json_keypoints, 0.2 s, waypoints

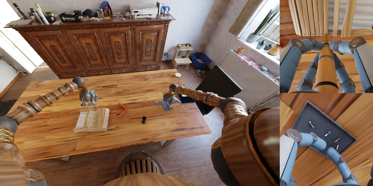R 643 -398 35, 0 0 -100, -100 4 0, 9, tips 0 -15 163, 146 0 158, 0 14 163, -146 0 158. L 677 364 183, 0 1 -100, -64 77 1, 23, tips 0 22 178, 22 -1 179, -1 -20 179, -21 -1 179. Base. Camera 112 -11 989, 61 -9 -79, -14 -99 0
{"right": {"points": [642.3, -398.1, 154.6, 657.1, -398.6, 34.6, 628.1, -397.5, 34.5], "thumb": [0.0, -14.5, 162.7], "index": [146.0, -0.1, 157.7], "middle": [0.5, 14.1, 162.6], "ring": [-145.9, -0.1, 157.7]}, "left": {"points": [677.1, 363.4, 303.0, 663.4, 381.0, 183.1, 690.9, 347.8, 182.9], "thumb": [0.0, 22.4, 177.8], "index": [22.3, -1.4, 178.6], "middle": [-1.2, -20.3, 178.8], "ring": [-20.7, -0.7, 178.8]}, "base": [0.0, 0.0, 0.000]}

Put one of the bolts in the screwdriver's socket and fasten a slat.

{"right": {"points": [642.3, -398.1, 154.5, 657.3, -398.7, 34.5, 628.2, -397.5, 34.4], "thumb": [0.0, -14.6, 162.8], "index": [146.0, -0.1, 157.8], "middle": [0.4, 14.4, 162.8], "ring": [-145.9, -0.2, 157.9]}, "left": {"points": [677.2, 364.2, 301.3, 668.1, 375.6, 181.3, 686.4, 353.5, 181.2], "thumb": [-3.0, 2.2, 165.5], "index": [-8.6, -2.1, 159.6], "middle": [-0.8, 11.7, 157.8], "ring": [8.3, -1.7, 160.8]}, "base": [0.0, -0.1, 0.000]}
